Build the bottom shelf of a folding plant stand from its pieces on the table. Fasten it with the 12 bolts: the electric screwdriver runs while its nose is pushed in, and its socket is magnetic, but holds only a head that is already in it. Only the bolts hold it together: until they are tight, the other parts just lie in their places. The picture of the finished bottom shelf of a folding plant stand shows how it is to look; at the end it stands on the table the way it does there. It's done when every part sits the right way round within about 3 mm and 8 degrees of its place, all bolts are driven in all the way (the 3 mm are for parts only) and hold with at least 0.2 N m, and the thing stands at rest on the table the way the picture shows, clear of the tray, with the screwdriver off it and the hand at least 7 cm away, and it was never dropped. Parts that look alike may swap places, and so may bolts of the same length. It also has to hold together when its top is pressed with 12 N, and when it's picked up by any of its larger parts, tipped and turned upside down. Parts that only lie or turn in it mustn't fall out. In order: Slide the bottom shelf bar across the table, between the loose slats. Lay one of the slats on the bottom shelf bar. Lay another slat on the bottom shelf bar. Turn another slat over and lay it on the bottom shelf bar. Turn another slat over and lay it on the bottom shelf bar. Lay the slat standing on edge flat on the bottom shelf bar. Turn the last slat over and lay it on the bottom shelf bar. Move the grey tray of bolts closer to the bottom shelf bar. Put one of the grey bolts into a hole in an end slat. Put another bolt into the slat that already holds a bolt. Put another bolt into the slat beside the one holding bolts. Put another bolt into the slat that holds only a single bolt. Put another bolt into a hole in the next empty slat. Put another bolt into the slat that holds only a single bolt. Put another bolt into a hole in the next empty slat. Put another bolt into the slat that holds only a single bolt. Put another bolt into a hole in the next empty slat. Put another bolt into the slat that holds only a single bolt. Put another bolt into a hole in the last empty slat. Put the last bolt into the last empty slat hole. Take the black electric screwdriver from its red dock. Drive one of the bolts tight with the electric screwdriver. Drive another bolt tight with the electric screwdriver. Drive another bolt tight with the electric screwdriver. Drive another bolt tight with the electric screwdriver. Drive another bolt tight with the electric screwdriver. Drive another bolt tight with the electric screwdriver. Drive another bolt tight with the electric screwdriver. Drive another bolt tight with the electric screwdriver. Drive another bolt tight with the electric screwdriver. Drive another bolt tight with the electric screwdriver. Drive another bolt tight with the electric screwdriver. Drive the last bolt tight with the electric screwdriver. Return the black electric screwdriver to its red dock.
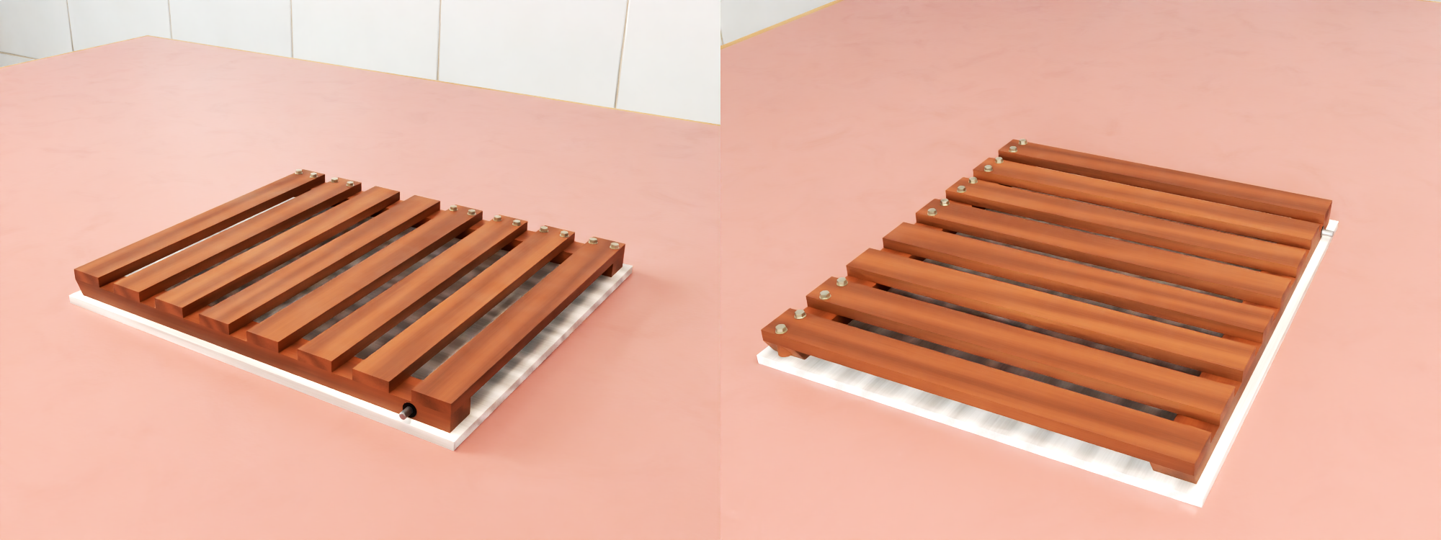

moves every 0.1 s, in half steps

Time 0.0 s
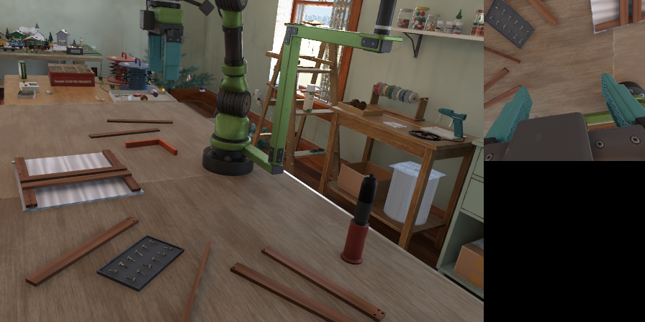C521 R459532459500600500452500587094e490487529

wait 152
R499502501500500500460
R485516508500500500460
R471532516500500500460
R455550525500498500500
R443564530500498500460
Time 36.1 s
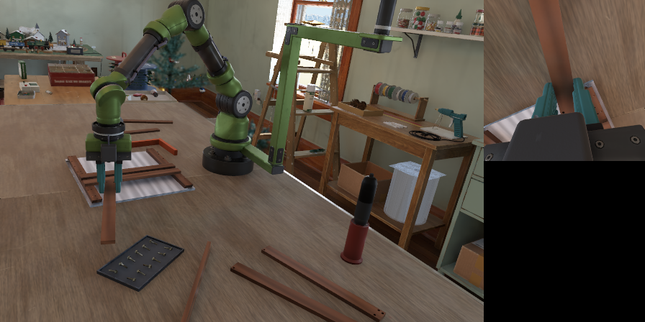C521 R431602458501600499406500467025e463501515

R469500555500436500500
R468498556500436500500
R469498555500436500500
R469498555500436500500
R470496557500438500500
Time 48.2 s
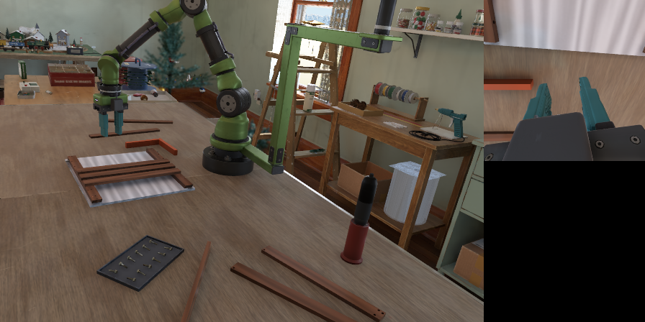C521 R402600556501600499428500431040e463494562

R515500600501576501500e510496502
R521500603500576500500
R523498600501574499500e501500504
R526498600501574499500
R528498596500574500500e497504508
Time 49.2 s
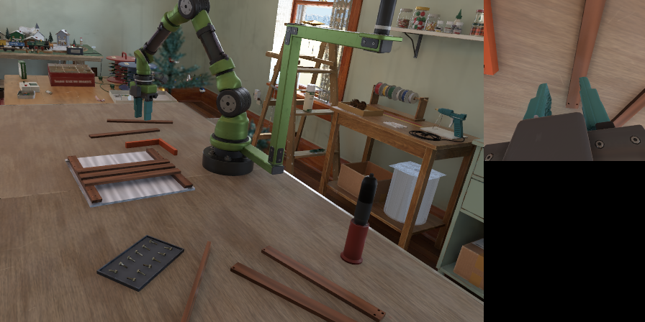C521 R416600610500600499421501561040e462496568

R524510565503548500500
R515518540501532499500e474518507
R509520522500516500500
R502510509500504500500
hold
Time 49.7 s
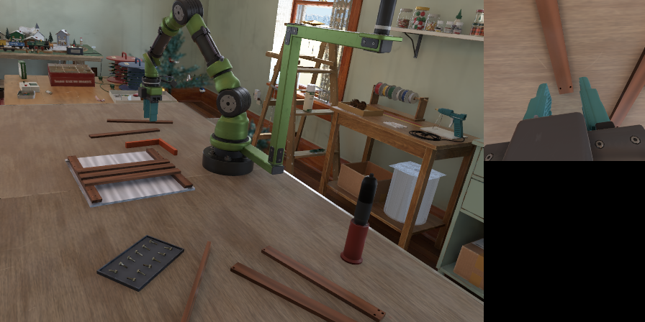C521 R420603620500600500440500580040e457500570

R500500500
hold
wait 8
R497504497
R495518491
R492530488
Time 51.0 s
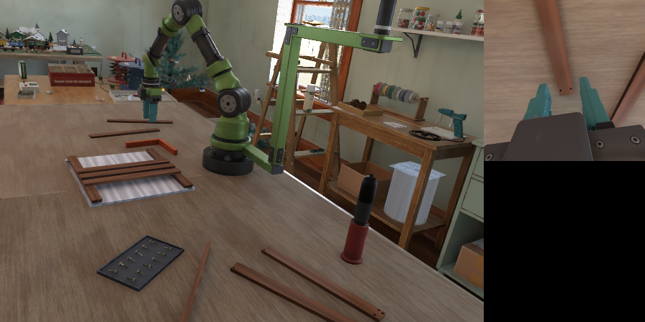C521 R419605620500600500439500580040e456500570

R493538490
R495540494
R497534497
R500524500
R500514500
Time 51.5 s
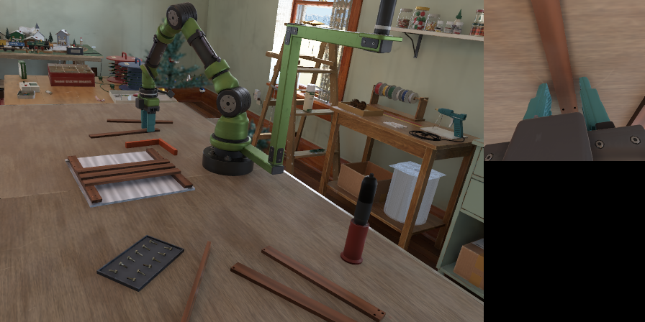C521 R418614618500600500439500579040e452504572

R500508500500500500460
hold
hold
hold
hold
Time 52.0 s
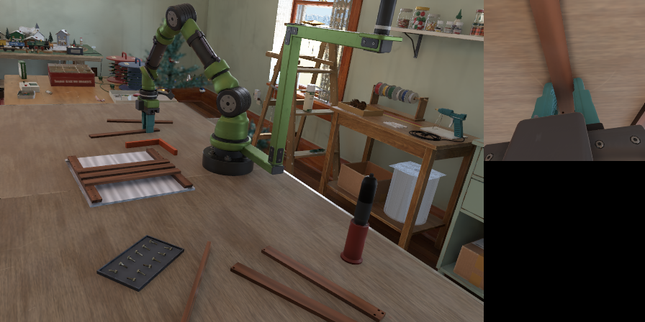C521 R418615618500600500439500580025e452505572

hold
hold
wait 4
Re518494516
hold
hold
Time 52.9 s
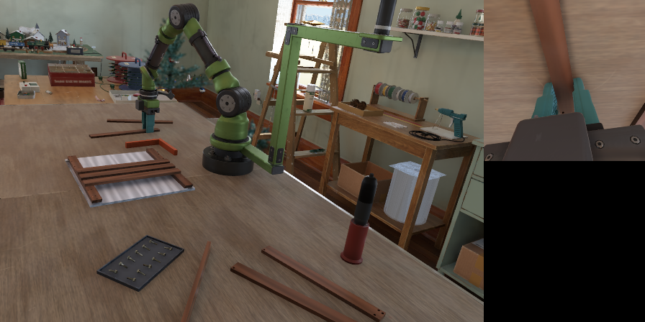C521 R418615618500600500439500579025e454504575

hold
hold
R500486500
R501464499e507486478
R494448484500492500500
R484444458500474500500
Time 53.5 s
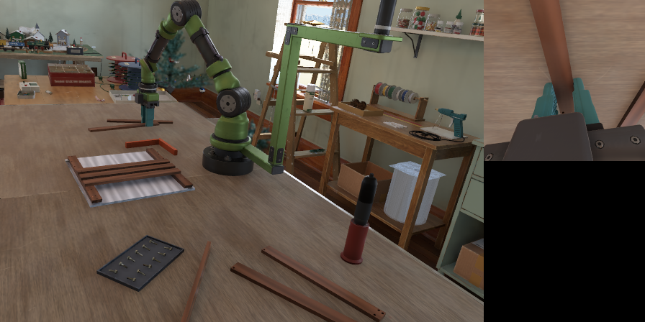C521 R417608617500600500437500578025e456501571

R476456435500458500500
R470476416500448500500
R466492406500442500500
R466496404500440500500
R468498405499440499500
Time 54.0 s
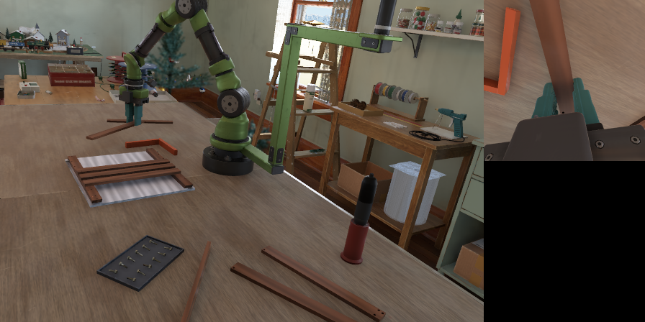C521 R409602592500600501406500534025e461495561

R471500405497440500500
R472500404499440501500
R475500401500440500500
R479500400500440500500
R484498402499440501500
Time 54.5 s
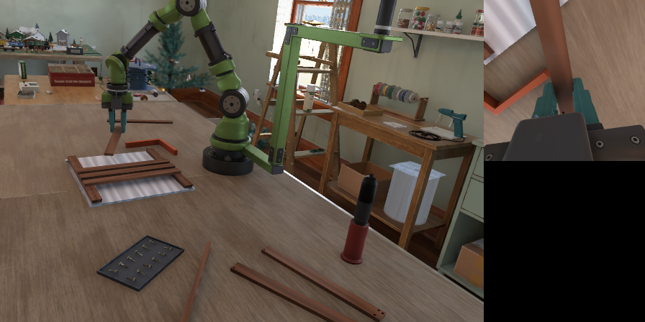C521 R403602565500600500403500477025e461494554

R488498400499440501500
R492498399499440499500
R496498401499440499500
R502498401500440500500
R509498400500440500500
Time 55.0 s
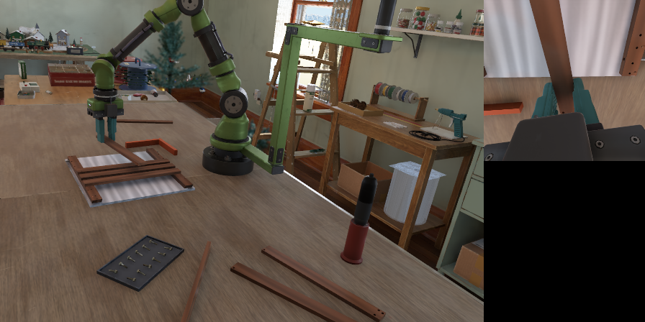C521 R403601538500600500431500428025e461493548

R512498400500440500500
R515500400499440499500
R519500399497440500500
R525498402499440501500
R529496404500440500500
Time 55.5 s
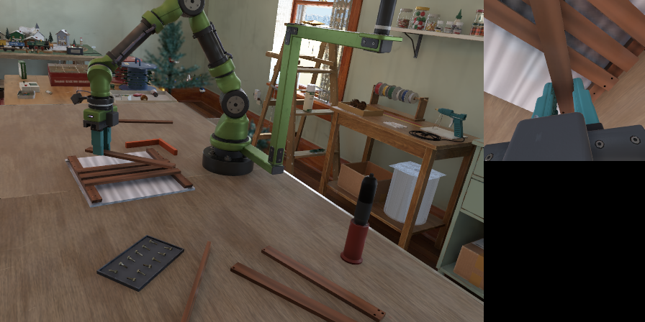C521 R409601511500600500481500402025e461494541

R533496405500440500500
R534498407500440500500
R536500408499440499500
R536502408499442499500
R534508415500448500500
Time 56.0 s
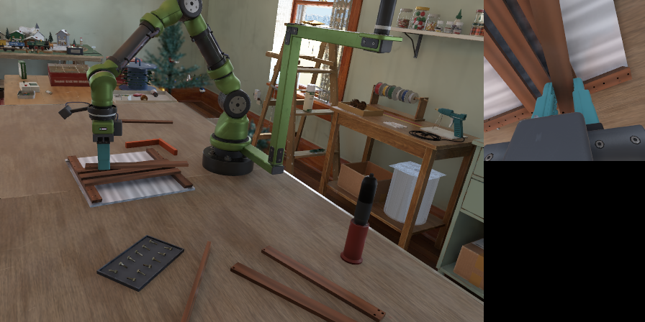C521 R419601486500600500536500407025e459496534

R527520429500456500500
R518530451499468501500
R508534476499484501500
R505528493
R500514500
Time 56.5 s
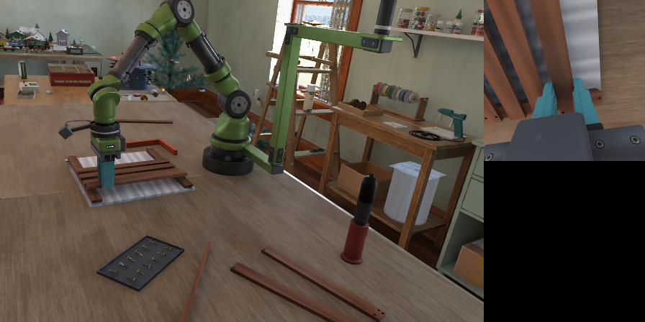C521 R422608477500600500554500416025e455501527

hold
hold
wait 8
R500504503
R500506503
R500508503
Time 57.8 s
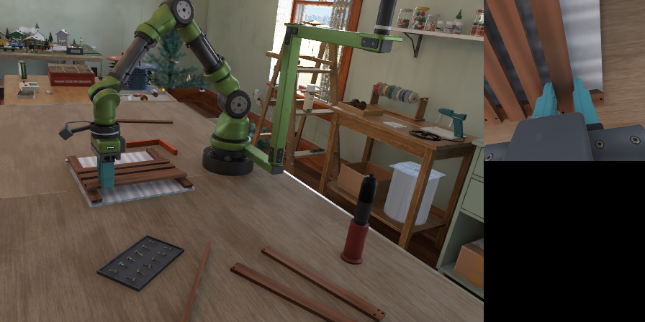C521 R422609477500600500554500416025e455501527

R500506500
R500506500
R500506500
hold
R500504500
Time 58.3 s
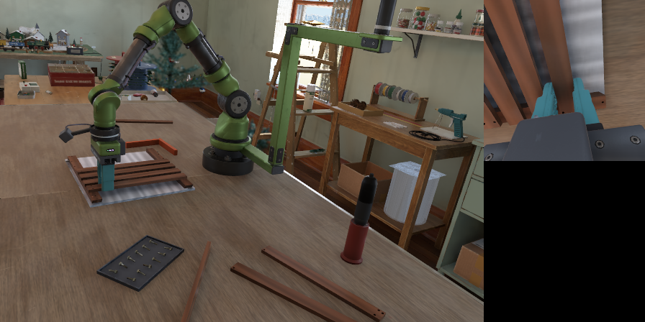C521 R422610477500600500554500416025e454502527

hold
R500502500
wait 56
R500500500500500500514
R500500500500500500505
hold
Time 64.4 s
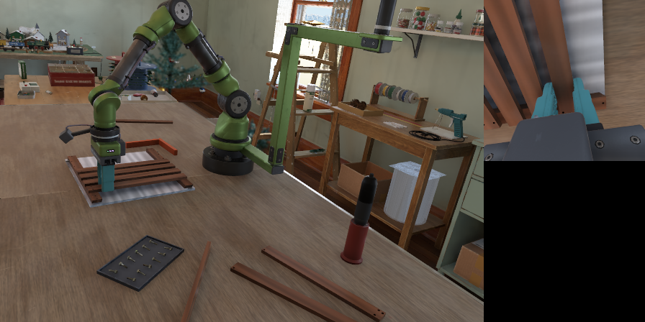C521 R422611477500600500554500416025e454502527

hold
hold
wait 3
R500492500
R501470499
R512454492500504500500
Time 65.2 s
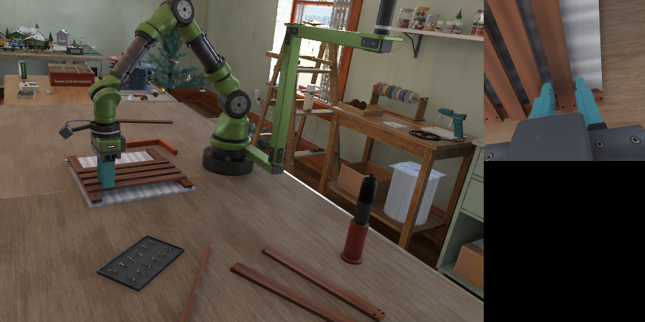C521 R423607477500600500553500415030e455501528

R538454476500514500500
R564466463501524499510
R579484456500530497500
R586496452499532499500
R589500449500532500500
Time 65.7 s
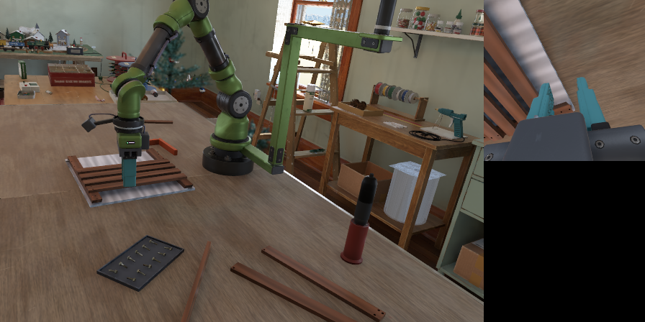C521 R442601467500600500531500405040e465496524

R590500451500532500500
R589498452500532500500
R589496452500532500500
R587498450499532499500
R587500450499532499500
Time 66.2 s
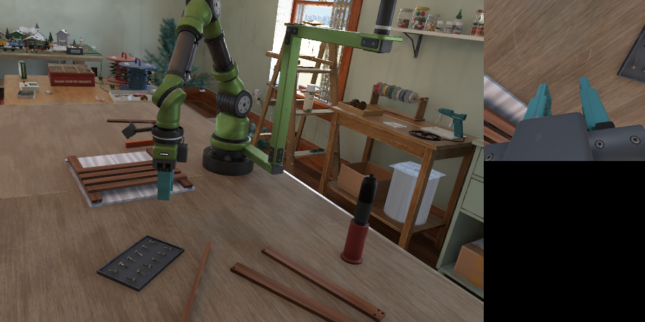C521 R466600454500600500502500400040e474495516

R589500452500532500500
R591498455500532500500
R591498455499534499500
R591500455499534499500
R589500455500532500500
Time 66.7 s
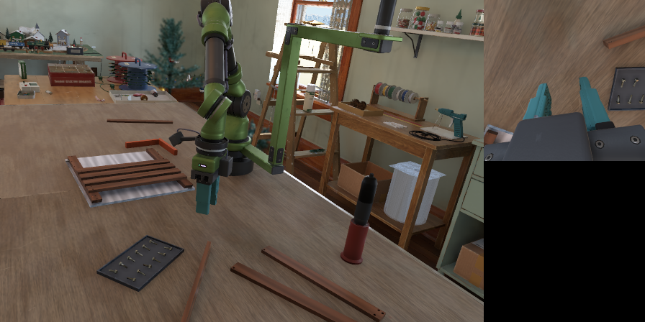C521 R491600442500600500471500404040e483498506

R589500455500532500500
R591500455499532499500
R593498456499532499500
R590498456499532499500
R587502459500530500500e533532462
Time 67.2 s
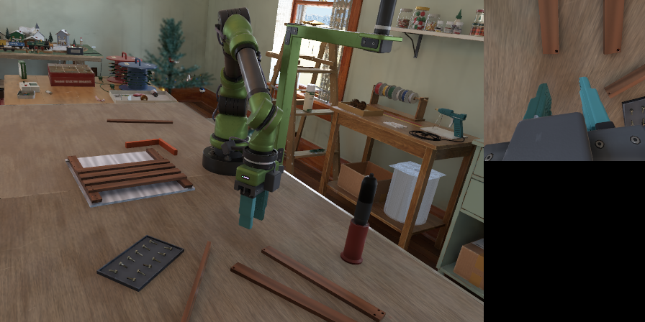C521 R516600430500600500444500417040e494504496

R575504464500528500500e517536463
R559508470499522499500e509534468
R541516479499514499500e501530475
R522520488500508500500
R506512495
